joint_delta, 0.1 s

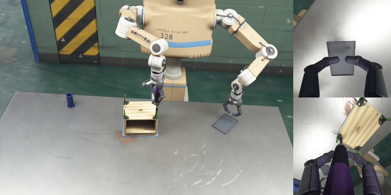R joints 107 4 -109 72 -76 25 -56, 435 -101 280, -5 6 -100, -82 -57 1, 27, tips 0 -26 146, 0 17 146. L joints 50 53 -75 101 -76 -27 1, 304 352 53, 0 1 -100, 64 77 0, 13, tips 0 15 130, 0 -14 130. Torso joints 581. Base. Camera 1726 -138 1416, -75 -1 -66, -4 100 3

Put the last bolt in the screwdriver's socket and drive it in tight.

R528495482504509532508485t500526489i500464480 L498501500500502499499499i500500500 T501 B500500500
